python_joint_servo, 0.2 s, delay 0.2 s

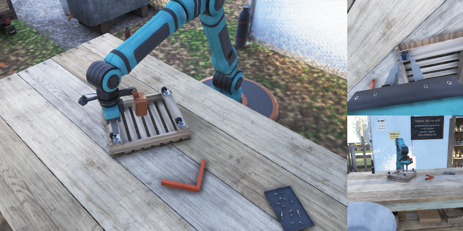R joints -4 21 81 0 78 -147, 862 62 121, 0 0 -100, -48 -88 0, 30. Base. Camera 1261 757 889, -52 -52 -68, -69 72 -1
arm.servo_j([-0.077, 0.363, 1.417, 0.003, 1.353, -2.563])
arm.gripper.move(0.030)
base.move(0.000, 0.000, 0.000)

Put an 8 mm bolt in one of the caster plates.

arm.servo_j([-0.079, 0.361, 1.410, 0.002, 1.363, -2.561])
arm.gripper.move(0.070)
